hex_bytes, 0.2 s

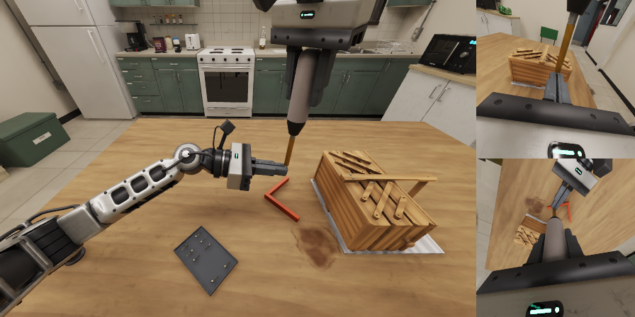R 110 96 295, 9 99 9, -69 0 72, 36. L 99 266 293, 99 12 -2, -2 0 -100, 2. Base. Camera 485, 0 62 78, 100 0 0

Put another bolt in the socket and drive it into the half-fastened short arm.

800800800800800800C407E8800802800800800FFF800800800
